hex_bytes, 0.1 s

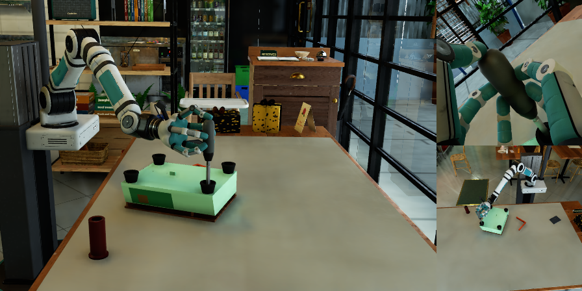R -26 325 1259, 87 1 -50, -5 100 -7, 56, tips 0 -53 145, 20 -5 145, 18 20 144, -22 16 143, -20 -8 145. Base. Camera 573, 0 27 96, 100 -2 0

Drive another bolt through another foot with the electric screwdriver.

7FC806809800800800BD8800800800800800800800800800800800800800800800800800800
